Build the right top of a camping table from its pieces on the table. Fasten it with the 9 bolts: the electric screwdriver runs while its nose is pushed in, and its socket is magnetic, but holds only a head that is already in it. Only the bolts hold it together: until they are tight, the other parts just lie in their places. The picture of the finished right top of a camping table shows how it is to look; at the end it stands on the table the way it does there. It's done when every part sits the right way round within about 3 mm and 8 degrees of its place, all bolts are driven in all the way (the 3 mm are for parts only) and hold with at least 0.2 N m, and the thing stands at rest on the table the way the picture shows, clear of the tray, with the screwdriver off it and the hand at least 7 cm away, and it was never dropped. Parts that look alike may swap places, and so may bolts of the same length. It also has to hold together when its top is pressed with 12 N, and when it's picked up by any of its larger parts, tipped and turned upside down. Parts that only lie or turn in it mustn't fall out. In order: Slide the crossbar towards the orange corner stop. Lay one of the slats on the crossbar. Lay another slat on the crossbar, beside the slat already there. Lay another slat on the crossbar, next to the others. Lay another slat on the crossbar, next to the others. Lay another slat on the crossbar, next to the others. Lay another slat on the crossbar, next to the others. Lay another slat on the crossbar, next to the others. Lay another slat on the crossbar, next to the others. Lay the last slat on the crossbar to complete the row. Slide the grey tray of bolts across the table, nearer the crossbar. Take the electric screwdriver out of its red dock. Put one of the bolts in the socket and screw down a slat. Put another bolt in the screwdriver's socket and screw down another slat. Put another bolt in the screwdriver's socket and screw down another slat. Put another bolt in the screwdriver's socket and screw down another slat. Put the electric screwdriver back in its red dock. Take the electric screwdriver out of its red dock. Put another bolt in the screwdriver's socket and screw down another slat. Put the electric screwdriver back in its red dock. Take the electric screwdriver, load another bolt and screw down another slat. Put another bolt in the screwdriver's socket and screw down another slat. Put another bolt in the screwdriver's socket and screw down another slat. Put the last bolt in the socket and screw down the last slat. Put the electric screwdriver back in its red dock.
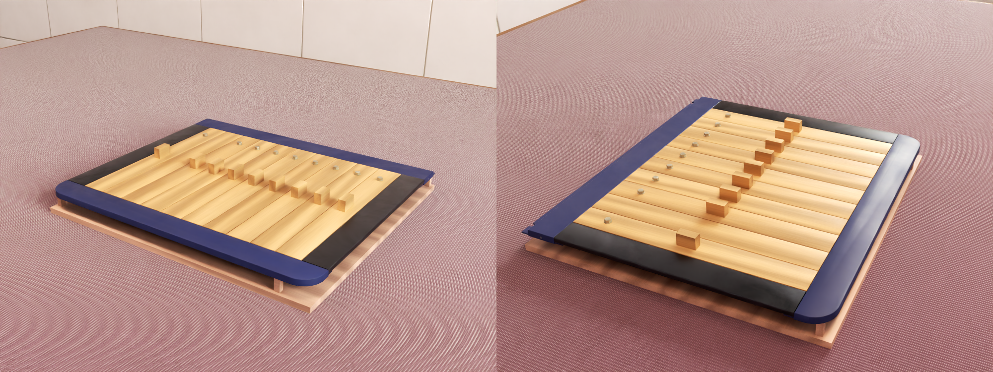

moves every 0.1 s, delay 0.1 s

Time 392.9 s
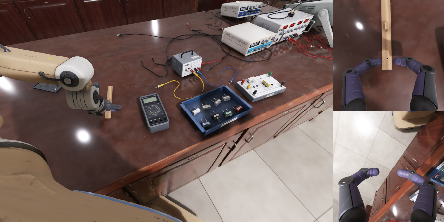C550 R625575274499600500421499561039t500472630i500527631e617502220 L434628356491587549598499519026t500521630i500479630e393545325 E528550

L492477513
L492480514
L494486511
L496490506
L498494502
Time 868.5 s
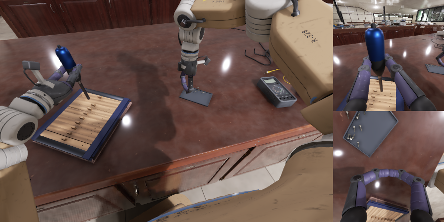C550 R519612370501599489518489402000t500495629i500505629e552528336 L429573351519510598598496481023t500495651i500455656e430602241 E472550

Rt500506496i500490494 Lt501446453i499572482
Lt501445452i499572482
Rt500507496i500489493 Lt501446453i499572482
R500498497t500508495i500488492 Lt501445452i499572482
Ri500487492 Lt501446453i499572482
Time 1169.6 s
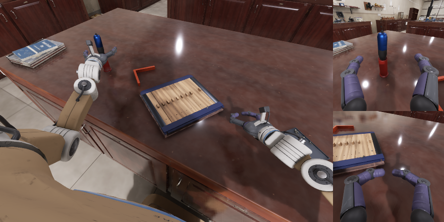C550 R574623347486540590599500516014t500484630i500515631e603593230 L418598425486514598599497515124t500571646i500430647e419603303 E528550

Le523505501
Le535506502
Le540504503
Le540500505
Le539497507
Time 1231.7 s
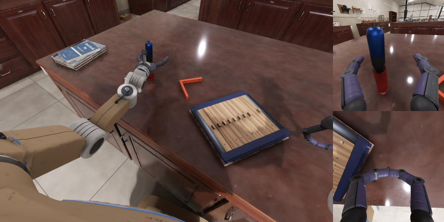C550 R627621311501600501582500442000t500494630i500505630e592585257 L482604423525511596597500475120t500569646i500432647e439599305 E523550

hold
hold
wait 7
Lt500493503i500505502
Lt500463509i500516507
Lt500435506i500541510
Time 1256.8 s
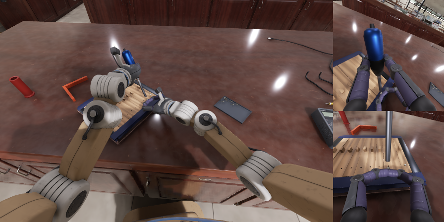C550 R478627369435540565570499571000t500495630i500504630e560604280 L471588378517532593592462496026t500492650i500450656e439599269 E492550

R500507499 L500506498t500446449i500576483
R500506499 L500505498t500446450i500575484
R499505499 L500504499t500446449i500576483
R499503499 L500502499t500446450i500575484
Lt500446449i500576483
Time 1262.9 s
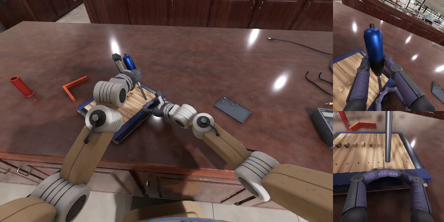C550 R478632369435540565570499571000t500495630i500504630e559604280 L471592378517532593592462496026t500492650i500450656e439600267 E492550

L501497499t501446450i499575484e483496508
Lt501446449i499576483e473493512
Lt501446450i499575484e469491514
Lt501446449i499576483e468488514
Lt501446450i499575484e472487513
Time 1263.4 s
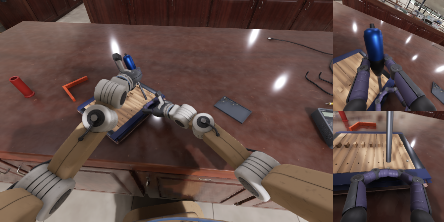C550 R478632369435540565570499571000t500495630i500504630e559604280 L471592378517532593592462496026t500492650i500450656e426597272 E492550

Lt501446449i499576483
L500498498t501446450i499575484
L500498498t501446449i499576483
Lt501446450i499575484
L500498499t501446449i499576483
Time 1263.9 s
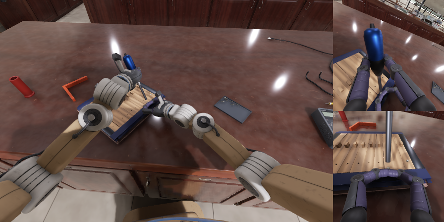C550 R478632369435540565570499571000t500495630i500504630e559604280 L471592378517532593592462496026t500492650i500450656e422595274 E492550

Lt501446450i499575484
Lt501446449i499576483
Lt501446450i499575484
Lt501446449i499576483
Lt501446450i499575484
Lt501446449i499576483
Lt501446450i499575484
Lt501446449i499576483
Lt501446450i499575484
Lt501446449i499576483
Lt501446450i499575484
Lt501446449i499576483
Lt501446450i499575484
Lt501446449i499576483
Lt501446450i499575484
Lt501446449i499576483
Lt501446450i499575484
Lt501446449i499576483
Lt501446450i499575484
Lt501446449i499576483
Lt501446450i499575484
Lt501446449i499576483
Lt501446450i499575484
Lt501446449i499576483
Lt501446450i499575484
Lt501446449i499576483
Lt501446450i499575484
Lt501446449i499576483
Lt501446450i499575484
Lt501446449i499576483
Lt501446450i499575484
Lt501446449i499576483
Lt501446450i499575484
Lt501446449i499576483
Lt501446450i499575484
Lt501446449i499576483
Lt501446450i499575484
Lt501446449i499576483
Lt501446450i499575484
Lt501446449i499576483
Lt501446450i499575484
Lt501446449i499576483
Lt501446450i499575484
Lt501446449i499576483
Lt501446450i499575484
Lt501446449i499576483
Lt501446450i499575484
Lt501446449i499576483
Lt501446450i499575484
Lt501446449i499576483
Lt501446450i499575484
Lt501446449i499576483
Lt501446450i499575484
Lt501446449i499576483
Lt501446450i499575484
Lt501446449i499576483
Lt501446450i499575484
Lt501446449i499576483
Lt501446450i499575484
Lt501446449i499576483
Lt501446450i499575484
Lt501446449i499576483
Lt501446450i499575484
L501499499t501446449i499576483
L501502499t501446450i499575484
L501503498t501446449i499576483e499499500
L501503498t501446450i499575484
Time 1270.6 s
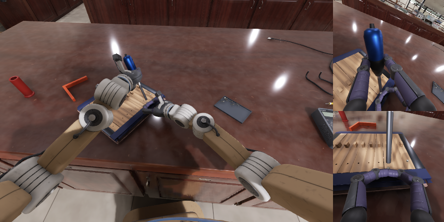C550 R478632369435540565570499571000t500495630i500504630e559604280 L471593378517532593592462496026t500492650i500450656e422595274 E492550

L500501499t501446449i499576483
R501498499 L500501499t501446450i499575484
Lt501446449i499576483
Lt501446450i499575484
Lt501446449i499576483
Lt501446450i499575484
Lt501446449i499576483
Lt501446450i499575484
Lt501446449i499576483
Lt501446450i499575484
Lt501446449i499576483
Lt501446450i499575484
Lt501446449i499576483
Lt501446450i499575484
Lt501446449i499576483
Lt501446450i499575484
Lt501446449i499576483
Lt501446450i499575484
Lt501446449i499576483
Lt501446450i499575484
Lt501446449i499576483
Lt501446450i499575484
Lt501446449i499576483
Lt501446450i499575484
Lt501446449i499576483
L502498498t501446450i499575484
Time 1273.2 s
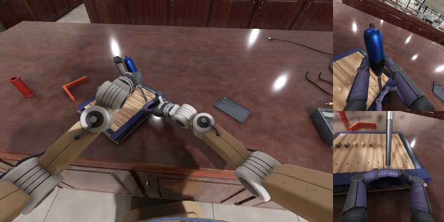C550 R478632369435540565570499571000t500495630i500504630e559604280 L471595378517532593592462496026t500492650i500450656e422595274 E492550

L503499498t501446449i499576483
L502500498t501446450i499575484
L501500498t501446449i499576483
L501501497t501446450i499575484
L502501497t501446449i499576483
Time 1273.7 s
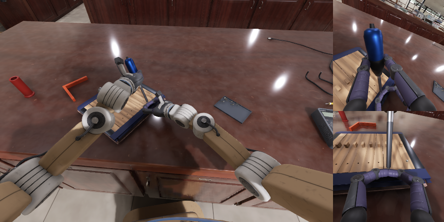C550 R478632369435540565570499571000t500495630i500504630e559604280 L472596378517532593592462496025t500492650i500450656e422595273 E492550

L502502497t501446450i499575484
L501502498t501446449i499576483
L501503498t501446450i499575484
L502504497t501446449i499576483
L503504497t501446450i499575484
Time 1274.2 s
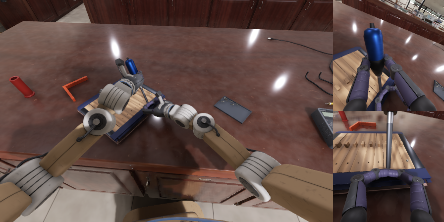C550 R478632369435540565570499571000t500495630i500504630e559604280 L472597378517532593593462496026t500492650i500450656e423596273 E492550

R500498499t500502499 L503504497t501446449i499576483
Lt501446450i499575484
Rt500503498i500498499 Lt501448452i499570485
Lt501448452i499572484
R500499500 Lt501448450i499573483
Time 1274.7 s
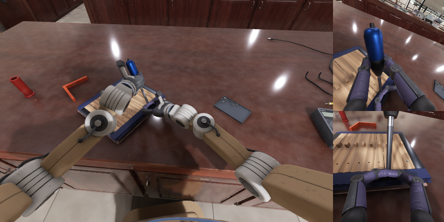C550 R478632369435540565570499571000t500494629i500503629e559604280 L473597378517532593593463496021t500491650i500453656e423596273 E492550

Rt500503499 L501499499t501448451i499573483
L500497499t501448450i499573483
L500497499t501448452i499573483
Lt501448450i499573483
Lt501448452i499573483
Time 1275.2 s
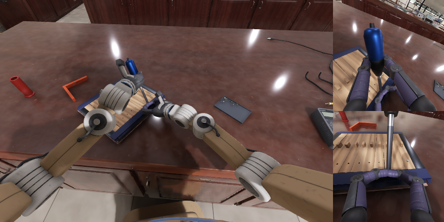C550 R478632369435539565570499571000t500495630i500503629e559604280 L473597378517532593593463496021t500491650i500453656e423596273 E492550

Lt501448450i499573483
Lt501448452i499573483
Lt501448451i499573483
Lt501448452i499573483
Lt501448451i499573483
Lt501448452i499573483
Lt501448451i499573483
Lt501448452i499573483
Lt501448451i499573483
Lt501448453i499573483
Lt501448451i499573483
Lt501448453i499573483
Lt501448451i499573483
Lt501448453i499573483
Lt501448451i499573483
Lt501448453i499573483
Lt501448451i499573483
Lt501448453i499573483
Lt501448452i499573483
Lt501448453i499573483
Lt501448452i499573483
Lt501448453i499573483
Lt501448452i499573483
Lt501448453i499573483
Lt501448452i499573483
Lt501448453i499573483
Lt501448452i499573483
Lt501448453i499573483
Lt501448452i499573483
Lt501448453i499573483
Lt501448452i499573483
Lt501448453i499573483
Lt501448452i499573483
Lt501448453i499573483
Lt501448452i499573483
Lt501448454i499573483
Lt501448452i499573483
Lt501448454i499573483
Lt501448452i499572483
Lt501448453i499573483
Lt501448452i499572483
Lt501448453i499572483
Rt500501499i500499500 Lt501448452i499573483
Rt500496500i500505501 Lt501448453i499572483
Rt500491501i500511502 Lt501448452i499572483
Rt500490501i500512502 Lt501448453i499573483
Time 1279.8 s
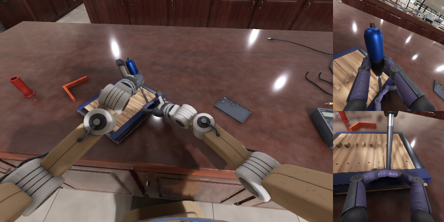C550 R478632369435539565570499571000t500492630i500504628e559604280 L473597378517532593593463496021t500491650i500453656e423596273 E492550

Ri500510502 Lt501448452i499572483
Ri500504501 L500497499t501448453i499572483
Ri500501500 Lt501448452i499573483
Lt501448453i499572483
Rt500501500 L499496499t501448452i499572483
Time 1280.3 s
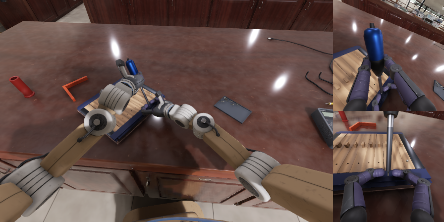C550 R478632369435539565570499571015t500484630i500515631e559604280 L473597378517532593592462496021t500491650i500453656e423596273 E492550

L499495500t501448453i499573483
L498494501t501448452i499572483
L498493501501501501500t501448453i499572483
L499493500503502503500t501448452i499573483
R500498499499500501500t500500499 L501492498505503505500t501448453i499572483e493497502
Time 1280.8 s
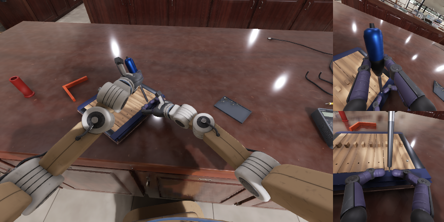C550 R478632369435540565570499571014t500485630i500515631e559604280 L472595378518531593593464494021t500491650i500453656e422595273 E492550

R500497499 L504492495507504506500t501448452i499572483
L506493493509504508500t501448453i499573483
L508495491510505509500t501448452i499572483
R501497500 L509496490511506510500t501448454i499572483
Rt500500501 L508498491510506510500t501448452i499573483
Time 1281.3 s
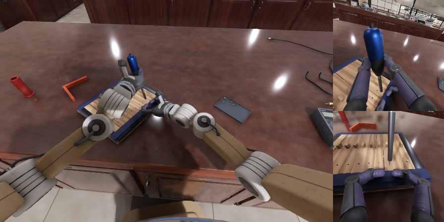C550 R478631369435540565570500571014t500485629i500515631e559604280 L474593376522520596596477483021t500491650i500453656e419595273 E492550

L507500492510505509500t501448454i499572483e493499499
L505501493508504507500t501448452i499572483
L504501494506503506500t501448453i499573482
L502501496504502505500t501448452i499572483
L501500498503502502500t501448453i499572483
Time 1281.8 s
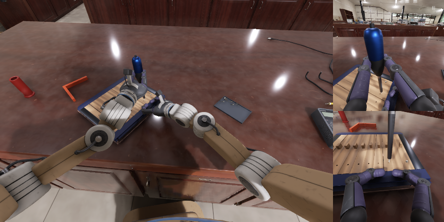C550 R478631370435540565570500571014t500485630i500515631e559604280 L478594373527509596596494473021t500491650i500453656e415596271 E492550

Lt501448452i499573483
L500499499t501448453i499572483
Lt501448452i499572483
L500498499500500501500t501448453i499572483
Lt501448452i499573483
Lt501448453i499572483
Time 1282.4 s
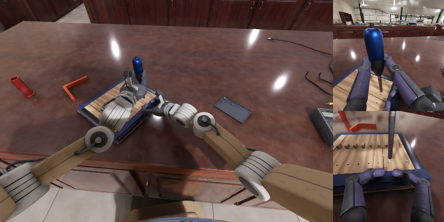C550 R478631370435540565570500571014t500485630i500515631e559604280 L477594373528508596596495472021t500491650i500453656e415596271 E492550

Lt501448452i499572483
Lt501448453i499572483
Lt501448452i499573483
Lt501448453i499572483
Lt501448452i499572483
Lt501448453i499572483
Lt501448452i499573483
Lt501448453i499572483
Lt501448452i499572483
Lt501448453i499572483
Lt501448452i499573483
Lt501448453i499572483
Lt501448452i499572483
Lt501448453i499572483
Lt501448452i499573483
Lt501448453i499572483
Lt501448452i499572483
Lt501448453i499572483
Lt501448452i499573483
Lt501448453i499572483
Lt501448452i499572483
Lt501448453i499572483
Lt501448452i499573483
Lt501448453i499572483
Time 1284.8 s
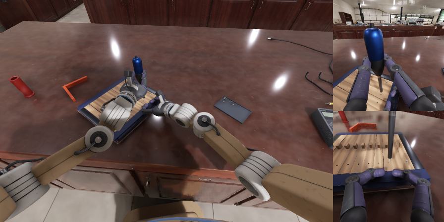C550 R478631370435540565570500571014t500485630i500515631e559604280 L477594373528508596596495472021t500491650i500453656e415596271 E492550

Lt501448452i499572483
Lt501448453i499572483
Lt501448452i499573483
Lt501448454i499572483
Lt501448452i499572483
L499498498t501448454i499572483
L498498498t501448452i499572483
Lt501448453i499573483
L499499499t501448452i499572483
L500501499t501448453i499572483
L500503499t501448452i499573482
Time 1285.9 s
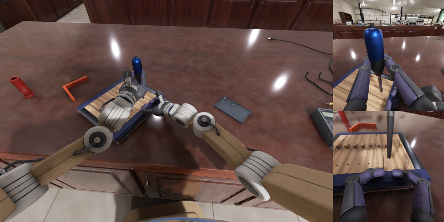C550 R478631370435540565570500571014t500485630i500515631e559604280 L477594373528508596596495472021t500491650i500454656e414596271 E492550

L500502499t501448453i499572483
L500501499t501448452i499572483
L500500499t501448453i499573483
L500501499t501448452i499572483
L500501498t501448453i499572483
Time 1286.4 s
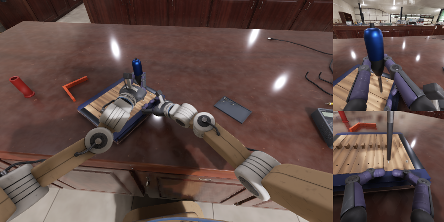C550 R478631370435540565570500571014t500485630i500515631e559604280 L477596373528508596596495472021t500491650i500454656e415597270 E492550

L500501498t501448452i499573482
Lt501448453i499573483
L500500499t501448452i499572483
Lt501448453i499572483
L501499498t501448452i499573482
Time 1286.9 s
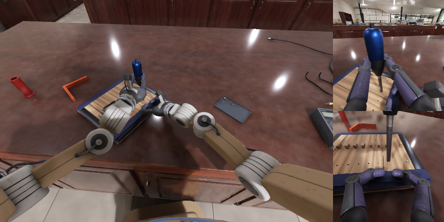C550 R478631370435540565570500571014t500485630i500515631e559604280 L477597373528508596596495472021t500491650i500454656e415597270 E492550

Lt501448453i499573483
Lt501448452i499572483
L500498499t501448453i499572483
Lt501448452i499573482
Lt501448453i499573483
Lt501448452i499572483
Lt501448453i499572483
Lt501448452i499573482
Lt501448453i499573483
Lt501448452i499572483
Lt501448453i499572483
L500500499t501448452i499573482
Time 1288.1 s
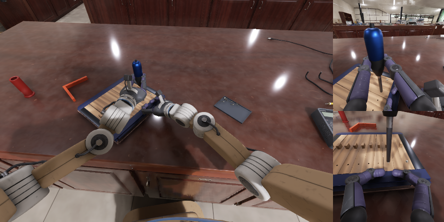C550 R478631370435540565570500571014t500485630i500515631e559604280 L477598373528508596596495472021t500491650i500454656e415597270 E492550

L500504499t501448453i499573483
L501507499t501448452i499572483
L501507498t501448453i499572483
L500506498t501448452i499573482
Lt501448453i499573483
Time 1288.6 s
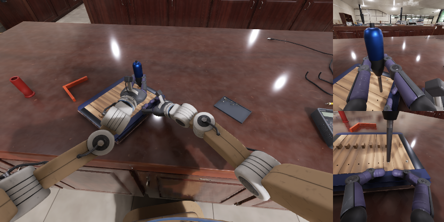C550 R478631370435540565570500571014t500485630i500515631e559604281 L477599373528507596596496472021t500491650i500454656e415598270 E492550

Lt501448452i499573483
Lt501448453i499572483
Lt501448452i499572483
Lt501448453i499572483
L500505499t501448452i499573483
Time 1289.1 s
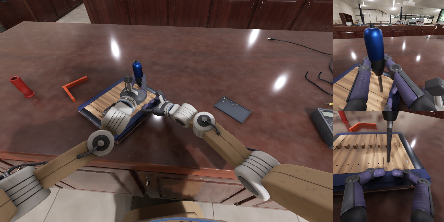C550 R478631370435540565570500571014t500485630i500515631e559604281 L477599373528507596596496472021t500491650i500454656e415598270 E492550

Lt501448453i499572483
L500504498t501448452i499573483
Lt501448453i499572483
Lt501448452i499573483
Lt501448453i499572483
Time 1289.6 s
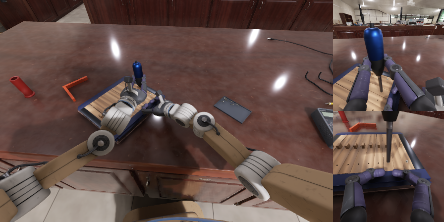C550 R478631370435540565570500571014t500485630i500515631e559604281 L477599373528508596596496472021t500491650i500454656e415598270 E492550

Lt501448452i499573483
L500504498t501448453i499572483
Lt501448452i499573483
Lt501448453i499572483
L500504499t501448452i499573483
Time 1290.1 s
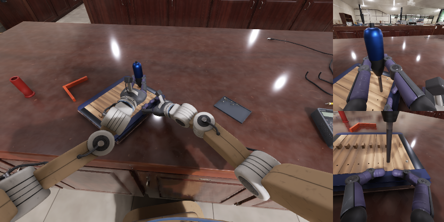C550 R478631370435540565570500571014t500485630i500515631e559604281 L477599373528508596596496472021t500491650i500454656e415598270 E492550

L500504499499501500500t501448453i499572483
Lt501448452i499572483
Lt501448453i499572483
Lt501448452i499573483
Lt501448453i499572483
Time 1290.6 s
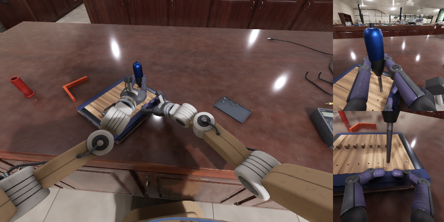C550 R478631370435540565570500571014t500485630i500515631e559604281 L477599373529508595596496471021t500491650i500454656e415598270 E492550

Lt501448452i499573483
Lt501448453i499572483
L500504498t501448452i499572483
Lt501448453i499572483
Lt501448452i499573483
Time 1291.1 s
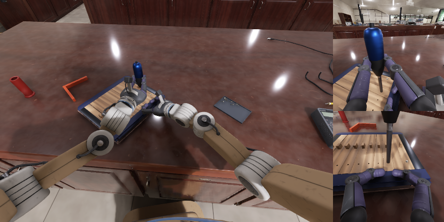C550 R478631370435540565570500571014t500485630i500515631e559604281 L477600373529508595596496471021t500491650i500454656e415598270 E492550

Lt501448453i499572483
Lt501448452i499572483
Lt501448453i499572483
L500504499t501448452i499573483
Lt501448453i499572483
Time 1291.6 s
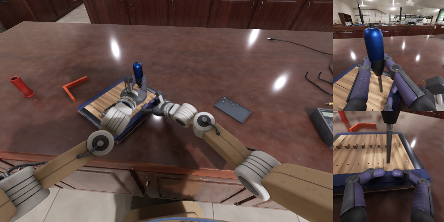C550 R478631370435540565570500571014t500485630i500515631e559604281 L477600373529508595596496471021t500491650i500454656e415598270 E492550

Lt501448452i499572483
Lt501448453i499572483
L500504498499501499500t501447452i499573483
Lt501448453i499572483
Lt501447452i499573483
